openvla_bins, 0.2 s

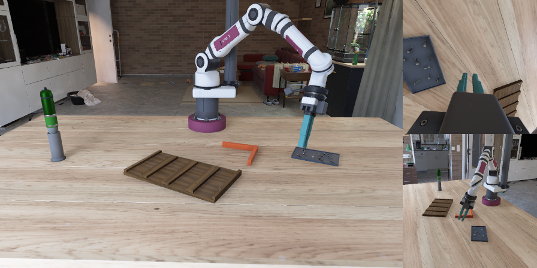R 312 29 878, -21 98 7, -63 -8 -78, 12. Camera 410, 0 -94 -34

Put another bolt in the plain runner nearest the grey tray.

144 128 138 129 156 117 70
